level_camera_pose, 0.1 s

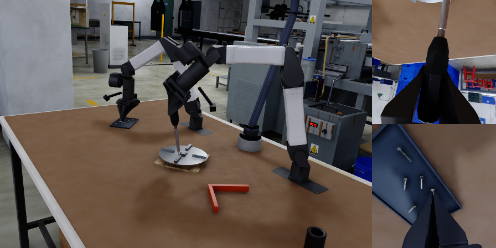R -284 516 1600, -1 100 0, -83 0 56, 1. L -28 333 1137, -67 73 9, -14 0 -99, 29. Camera 531, 2 31 95, 100 -6 0
R429629650499600500417500556001 L493583534433573509486500401029

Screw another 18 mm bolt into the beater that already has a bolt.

R429629650499600500417500556000 L493584534433574509486500401018
